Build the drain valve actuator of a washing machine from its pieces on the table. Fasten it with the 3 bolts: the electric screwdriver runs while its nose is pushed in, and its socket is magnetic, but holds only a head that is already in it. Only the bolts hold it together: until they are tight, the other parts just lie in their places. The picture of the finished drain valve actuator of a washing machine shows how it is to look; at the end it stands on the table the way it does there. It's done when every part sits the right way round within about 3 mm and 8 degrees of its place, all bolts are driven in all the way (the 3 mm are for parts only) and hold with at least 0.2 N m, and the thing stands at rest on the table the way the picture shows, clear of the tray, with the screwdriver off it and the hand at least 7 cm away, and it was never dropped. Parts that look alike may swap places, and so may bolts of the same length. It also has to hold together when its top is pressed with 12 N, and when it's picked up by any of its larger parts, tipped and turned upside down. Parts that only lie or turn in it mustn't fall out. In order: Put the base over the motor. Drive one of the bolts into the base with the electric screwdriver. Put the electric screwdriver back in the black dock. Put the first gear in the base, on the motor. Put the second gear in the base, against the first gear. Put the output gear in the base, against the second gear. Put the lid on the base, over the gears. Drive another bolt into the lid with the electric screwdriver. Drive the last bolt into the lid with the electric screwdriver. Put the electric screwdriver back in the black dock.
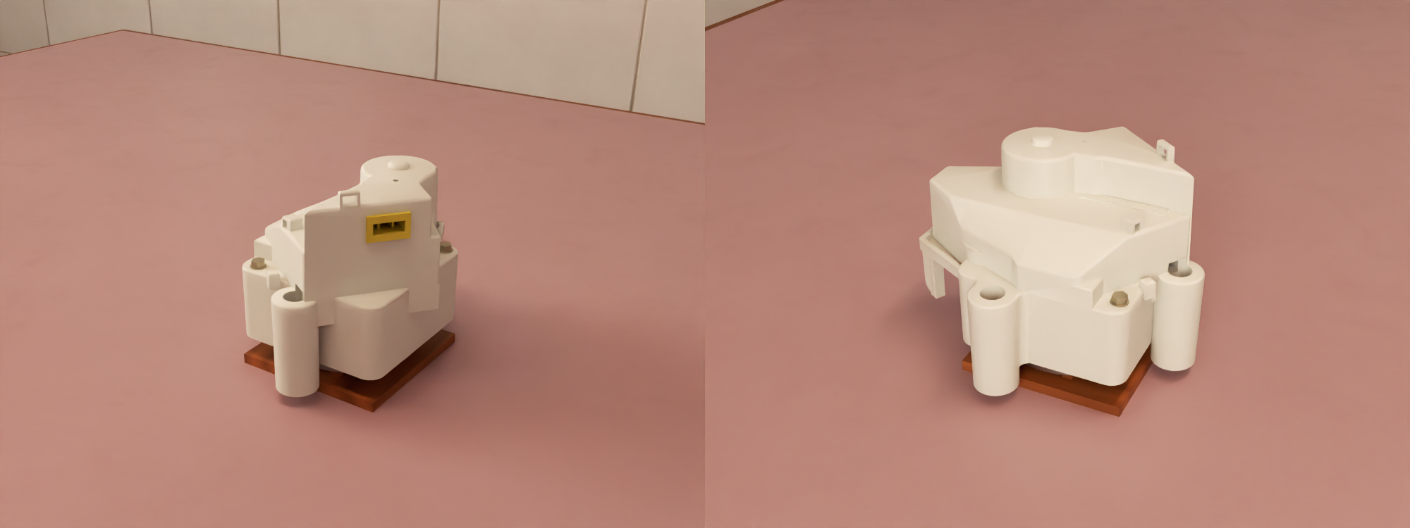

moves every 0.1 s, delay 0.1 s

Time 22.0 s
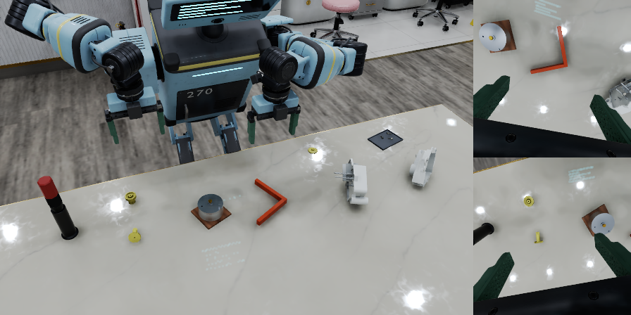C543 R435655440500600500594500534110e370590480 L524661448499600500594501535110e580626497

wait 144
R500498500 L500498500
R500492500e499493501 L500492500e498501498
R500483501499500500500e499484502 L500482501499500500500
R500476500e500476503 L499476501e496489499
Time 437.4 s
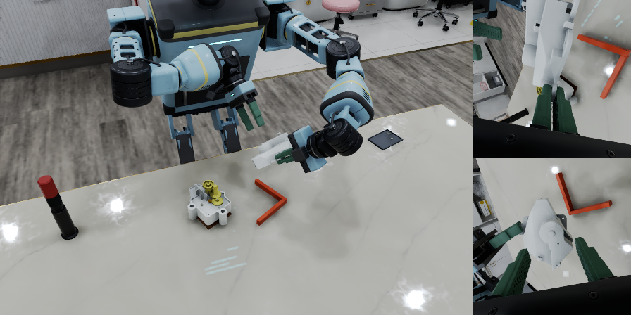C543 R515670468544573447459568561061e436617444 L529677443437568539545572447004e577627497

R513522485500499501500 L500499500500500501500
R513520486500499501500
R510517488
R506512491
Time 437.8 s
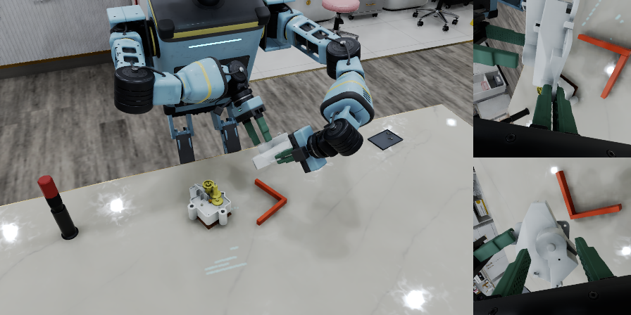C543 R520679462543574448457568560061e437621444 L529677443437567538544572447004e577627497

R503507495
R501504498
hold
R500500500
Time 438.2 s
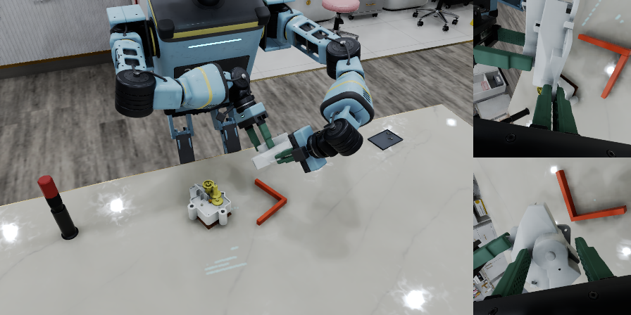C543 R521682460543573448457568560061e437624444 L529677443437567538544572447004e577627497

R500500500500500500471
hold
hold
hold
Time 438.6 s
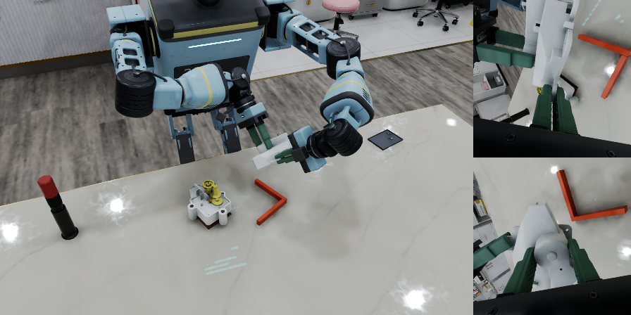C543 R521682459543573447458568560043e437624444 L529677443437567539544572447004e577627497

hold
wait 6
L500500500500500500514
L500499500500500500512
hold
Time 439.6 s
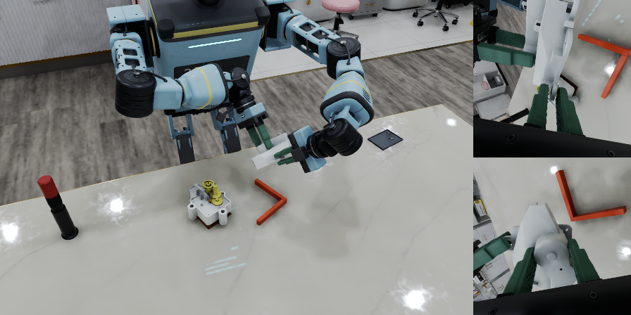C543 R521682460543574448457568560043e437624444 L529677443437567538544572446018e577627497

L500500501
hold
L501499500
L503497499
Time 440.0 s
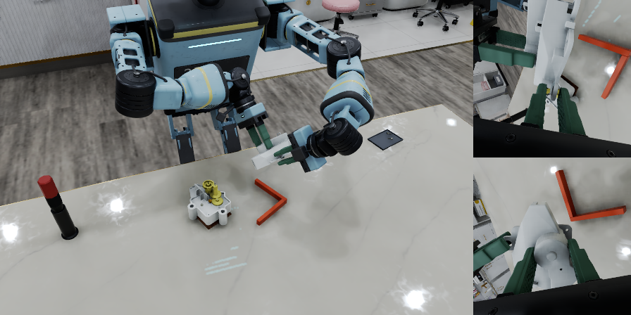C543 R521682460543574448457568560043e437624444 L529677443437567538544572446016e577627497

L506493496
L510489494
L512486492
L513485492
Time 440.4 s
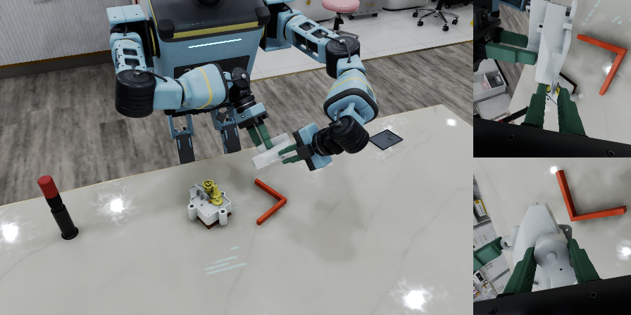C543 R521682460543574448457568560043e437624444 L533673441437567538544572446016e576626496

L511488493
L508491495
L504496497
hold
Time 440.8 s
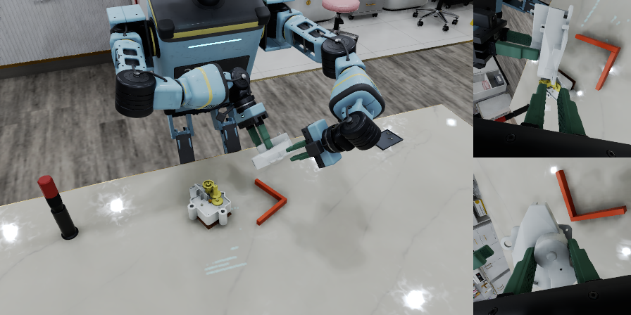C543 R521682460543574448457568560043e437624444 L537668438437567538544572446016e573624494

hold
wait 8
L500499500
hold
hold
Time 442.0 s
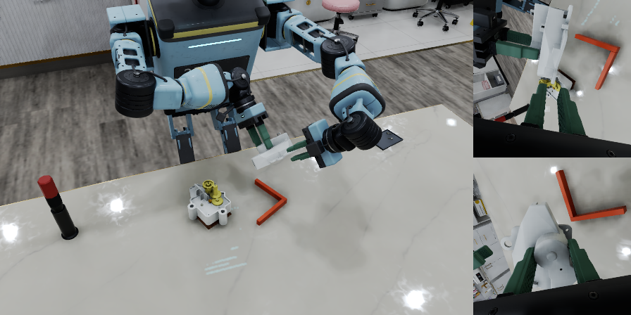C543 R521682460543574448457568560043e437624444 L537668438437567538544572446016e572624494

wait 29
L500499500
R498500500502502499500 L500496500
R496501501505505499500 L501490500
R494502502509508499500 L502484500
R492502502512511498500 L505480502499500499500
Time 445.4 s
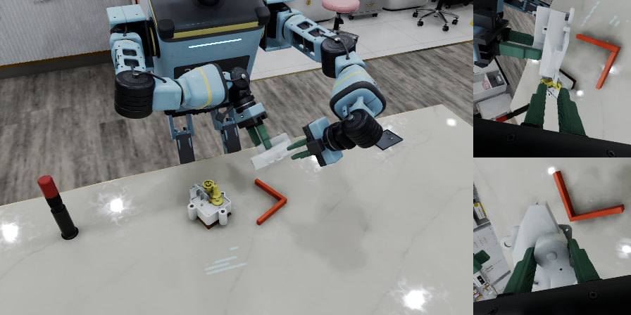C543 R520682460542575449460566564043e436625444 L537666438437567539544572446016e572623494

R489502503514514498500 L512479506498500497500
R488502504516517499500 L520483511497500494500
R487502504516518499500e492506499 L528491518495500492500
R488503505516519499500 L534498523494500490500
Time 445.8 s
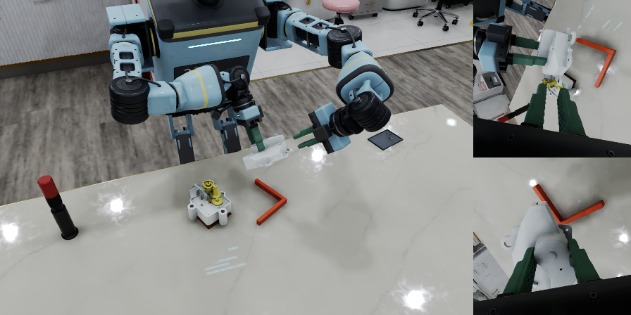C543 R516683461534584458477551583043e433629443 L542658441440571537547568444016e578617498

R488502505516519500500 L538502526493500489500
R487503505515519501500 L540504527492500488500
R487502505514520502500 L543505527492500487500e531484539
R487502506514521503500 L543505527492500487500
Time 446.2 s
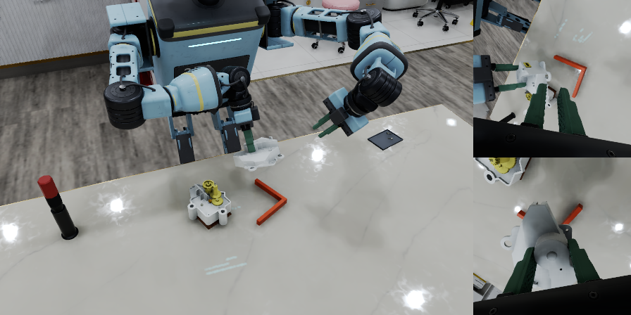C543 R510684463523593471503529596043e430632443 L558658452453584528558553438016e594610513

R487501505513521503500 L543506527492500487500
R487502505512521504500 L544508528492500487500
R488501504511520505500 L544506527492501488500
R488502505511519505500 L544505527493500488500
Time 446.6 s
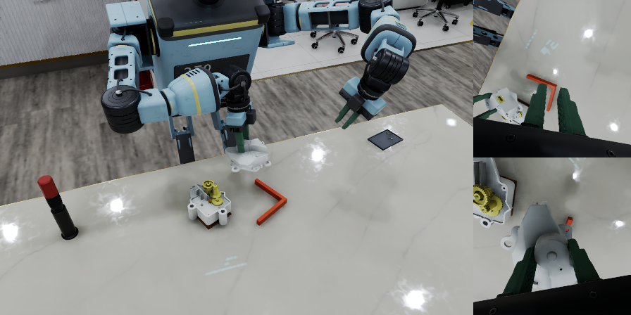C543 R505685465511598485533511594043e428636443 L577661464471594517566533433016e605606531

R489502505509517505500 L544505526493500487500
R491501504507514504500 L542504525493500488500
R494500502505510503500e499499498 L536503523493500489500e509503536
R497500501503506502500 L529502519495500491500
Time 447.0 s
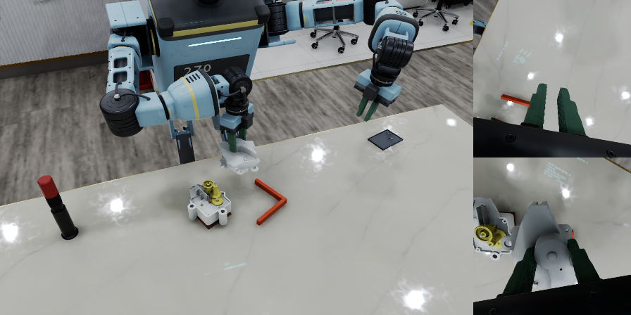C543 R500686467502600497556501583043e427638443 L596663476489599506570512430016e612607549

R498500501501503501500 L520501513497500494500
L513500507498500496500
R500500500 L506501503
hold
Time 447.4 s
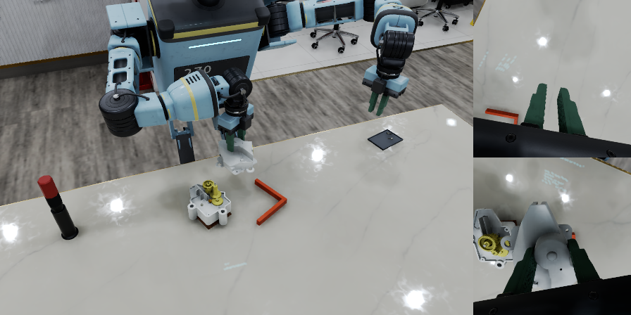C543 R499686468500600500561500579043e427638442 L606664482499600500571501430016e614609559

hold
hold
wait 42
R498500498
R495500494
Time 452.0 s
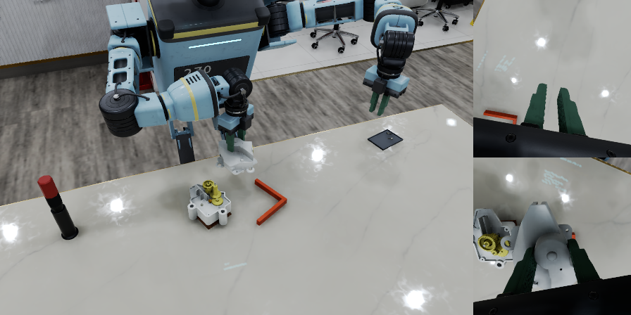C543 R499686468500600500561500579043e427638442 L606664482499600500571501430016e614609559

R490499488
R485499482
R480499476
R476499472
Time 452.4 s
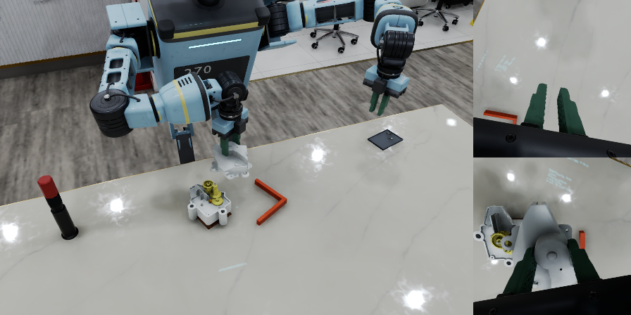C543 R494686461500600500561500579043e421638442 L606664482499600500571501430016e614609559

R475499471
R476501471500501500500
R479503474
R483506480
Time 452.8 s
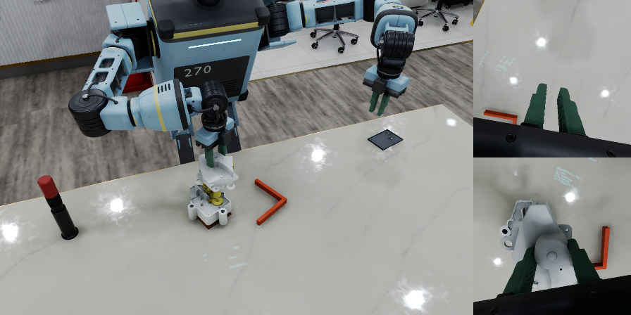C543 R483686449500600500562500579043e408637442 L606664482499600500571501430016e614609559

R488511486
R494515493
R498517497e497505502
R500517498
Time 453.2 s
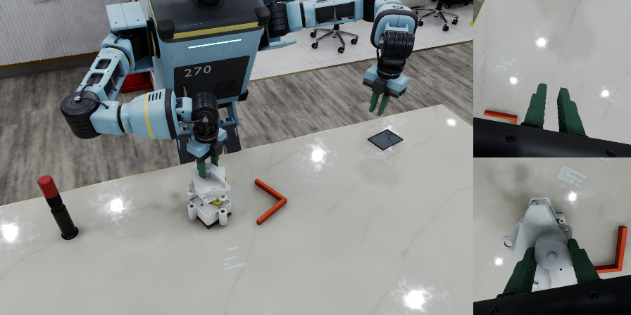C543 R479691444500600500561500579043e402639443 L606664482499600500571501430016e614609559

R499515498
R499513499 L500501500
R500509499
R500506500
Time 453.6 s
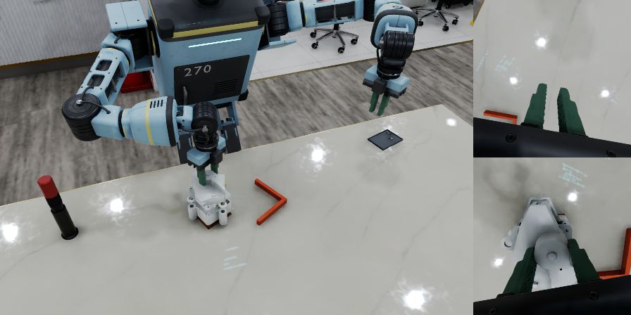C543 R479697443500600500562500579043e402642443 L606664482499600500571501430016e614609559

R500503500
R500501500
hold
hold
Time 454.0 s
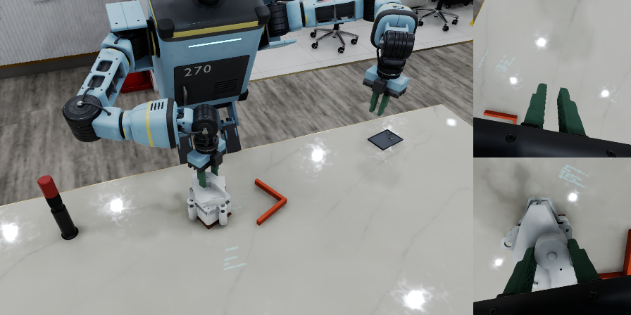C543 R479699443500600500562500579043e402643444 L606664482499600500571501430016e614609559

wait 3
R500500500
R500501500
R500503500
R500504500
R500504500
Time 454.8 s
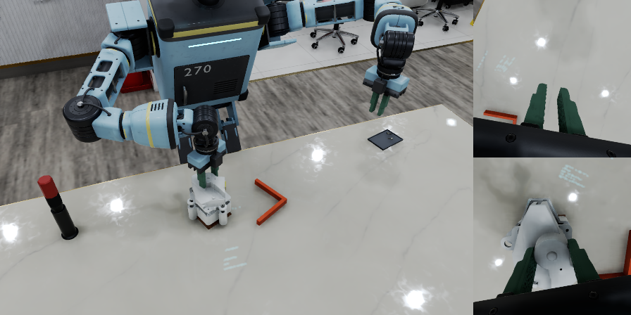C543 R479700443500600500562500579043e402643444 L606664482499600500571501430016e614609559

R500503499
R500503500
R500503500
R500503500
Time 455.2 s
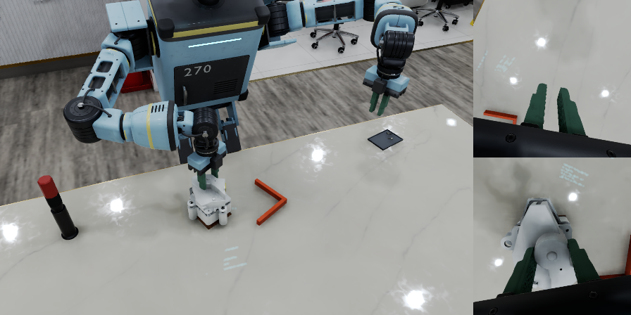C543 R479701443500600500562500579043e402644444 L606664482499600500571501430016e614609559

R500503500
R500503500
R500504500
R500505500
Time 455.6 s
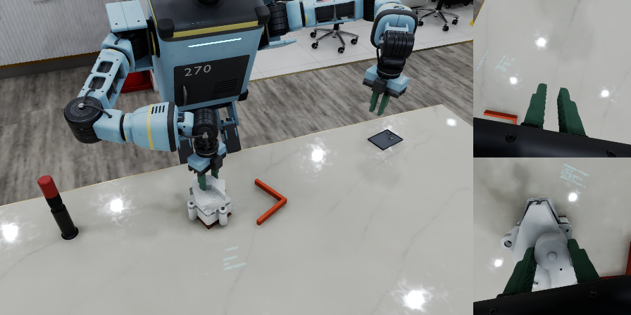C543 R479702443500600500562500579043e402645444 L606664482499600500571501430016e614609559

R500506500
R500500500
hold
hold
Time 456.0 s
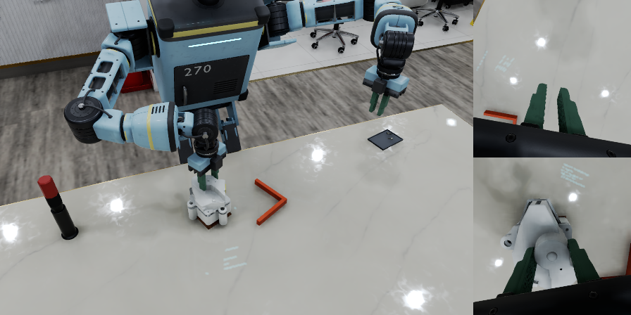C543 R479702443500600500561500579043e402645444 L606664482499600500571501430016e614609559

hold
hold
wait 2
R500501499
R501502498
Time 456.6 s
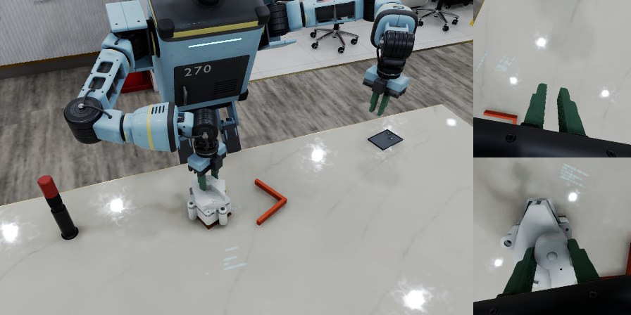C543 R479702443500600500562500579043e402645444 L606664482499600500571501430016e614609559

hold
R502502499
R502502501
R500502502
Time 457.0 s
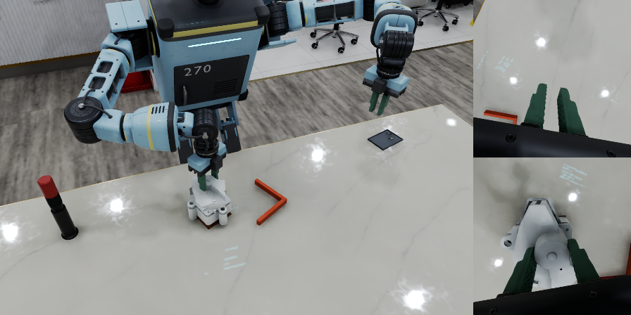C543 R479702442500600500562500579043e402645444 L606664482499600500571500430016e614609559

R499502503
R498503502
R498502500
R498502499
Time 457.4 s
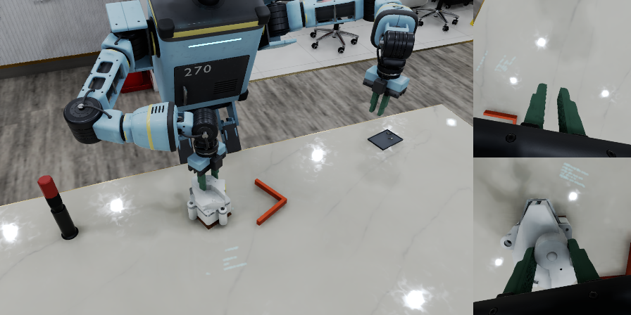C543 R479702443500600500562500579043e402645444 L606664482499600500571501430016e614609559

R500501499
R501500499500500500500
R502500499
R502499500
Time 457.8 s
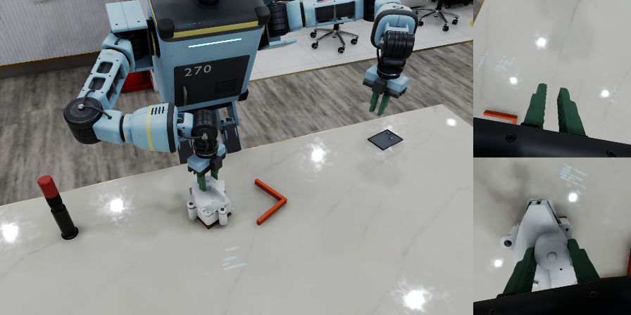C543 R479703443500600500562500579043e402645444 L606664482499600500571501430016e614609559

R502499501
R501500501
hold
R500500500
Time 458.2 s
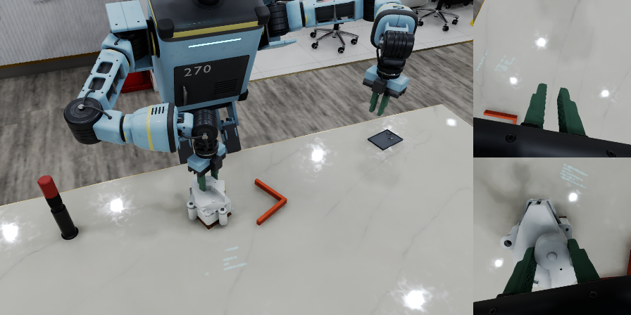C543 R479703443500600500562500579043e402645444 L606664482499600500571501430016e614609559

hold
R500501500
R500502500
hold
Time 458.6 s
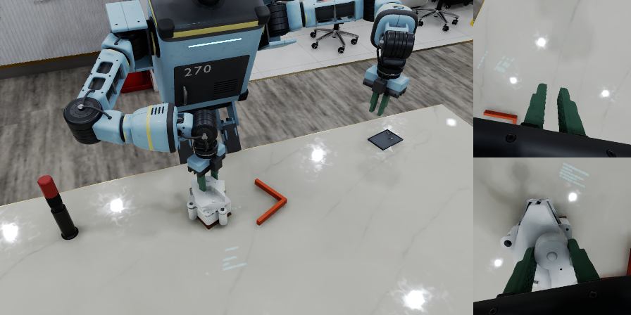C543 R479703443500600500562500579043e401645444 L606664482499600500571501430016e614609559

hold
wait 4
R501500500
R501501500
R501502500
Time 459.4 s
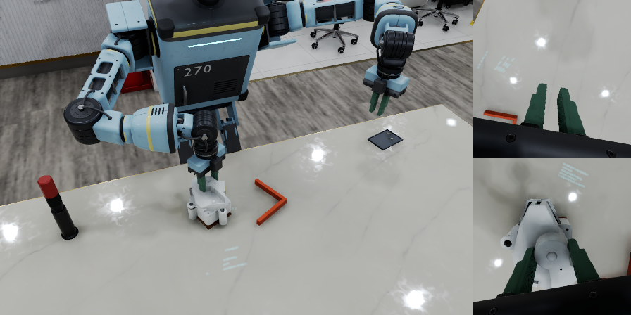C543 R479704443500600500562500579043e401646444 L606664482499600500571501430016e614609559

R501504500
R501504500
R500500500
hold
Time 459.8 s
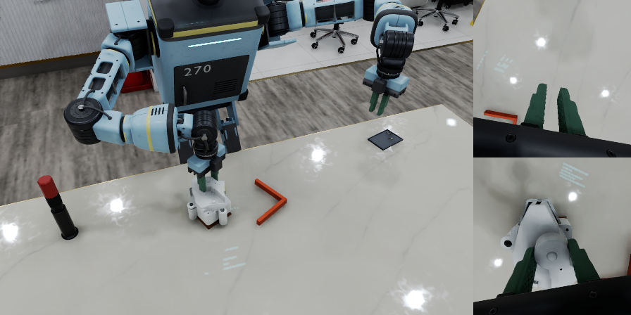C543 R479704443500600500562500579043e402646444 L606664482499600500571501430016e614609559

hold
hold
hold
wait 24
R501500500500500500515
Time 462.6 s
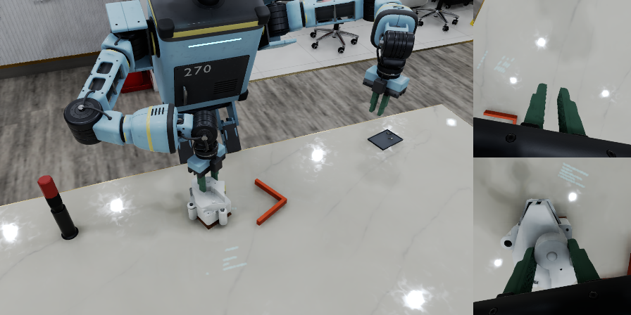C543 R479704443500600500562500579043e401646444 L606664482499600500571501430016e614609559

hold
hold
hold
R499500499
R499498499
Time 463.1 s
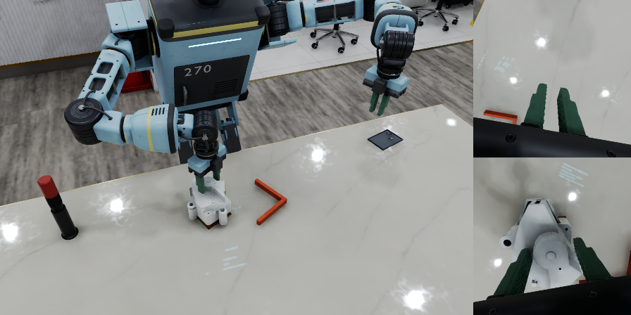C543 R479704443500600500562500579058e402646444 L606664482499600500571501430016e614609559

R500495500
R500487501
R501477501
R501476500
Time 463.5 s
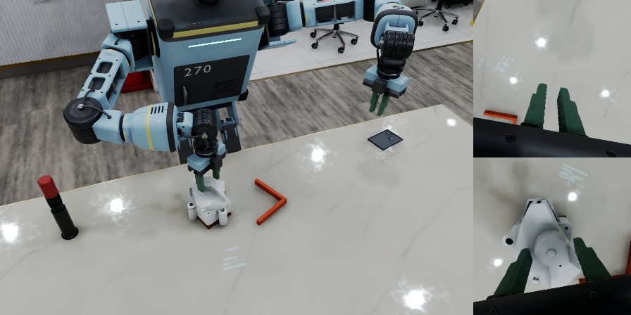C543 R479701443500600500562500579058e401645444 L606664482499600500571501430016e614609559

R500481500
R500488500
hold
hold
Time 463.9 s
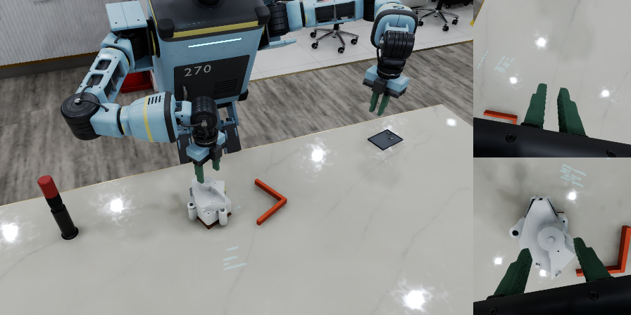C543 R479693443500600500562500579058e402641443 L606664482499600500571501430016e614609559

hold
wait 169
R499504500500499501500
R499509500
R499515500501499501500
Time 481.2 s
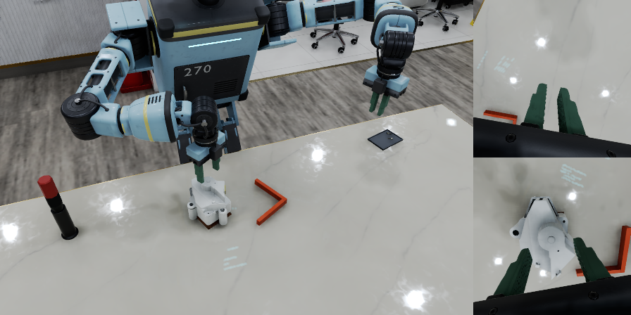C543 R479693443500600500561500579058e402641443 L606664482499600500571501430016e614609559

R498519500501499502500
R498519501
R500515501
R500510500
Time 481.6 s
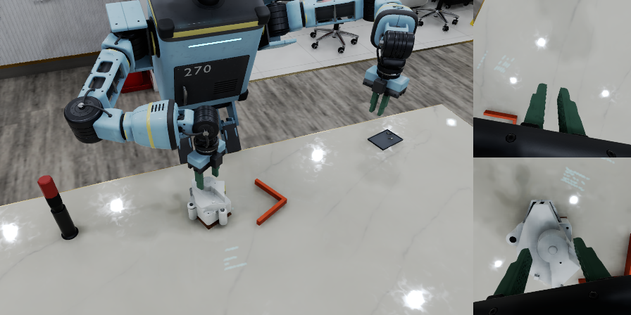C543 R478700443498600501560501580058e402645444 L606664482499600500571501430016e614609559

R500505500
hold
hold
hold
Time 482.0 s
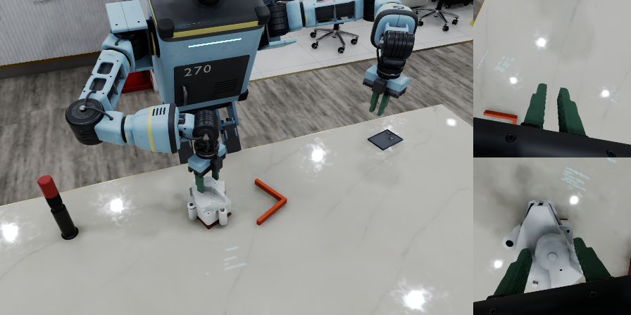C543 R478703443498600501560501580058e402646444 L606664482499600500571501430016e614609559

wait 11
R500500500500500500475
hold
hold
hold
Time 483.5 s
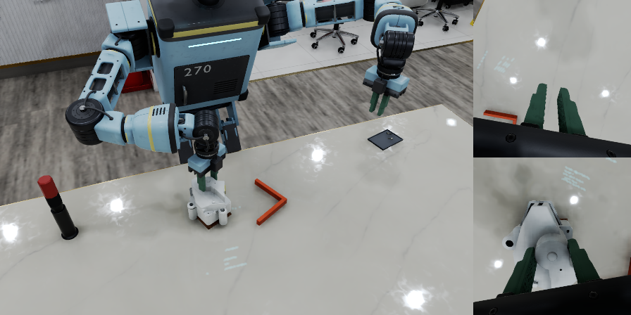C543 R478703443498600501560501580043e402646444 L606664482499600500571501430016e614609559

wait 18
R500499499
R500498500500500499500
R500497500499500498500
R500498500499500498500
R500499500
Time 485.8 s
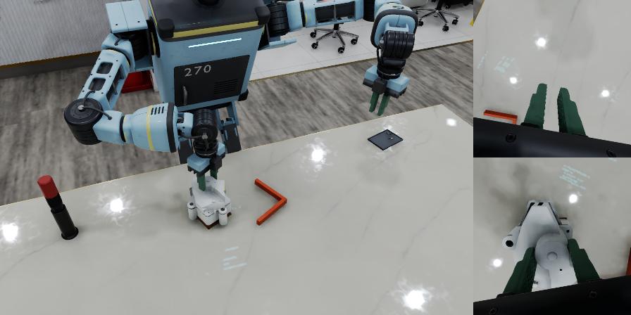C543 R478703443500600500560500580043e402646444 L606664482499600500571501430016e614609559

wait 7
R500500500
R500501500
R500502500
R500503500
R500503500
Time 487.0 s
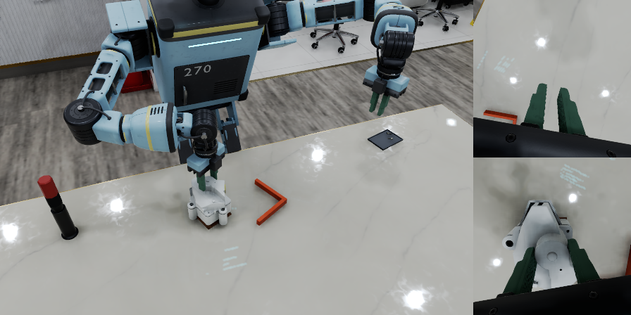C543 R478703443500600500560500580043e401646444 L606664482499600500571501430016e614609559

R500503500
R500503500e500498499
R500503500
R500500500
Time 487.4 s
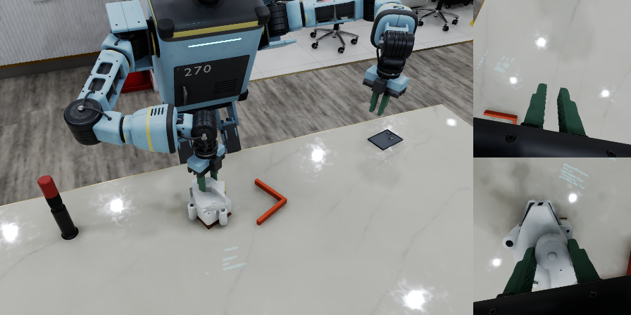C543 R478704443500600500560500580043e401646444 L606664482499600500571501430016e614609559

hold
hold
hold
hold
hold
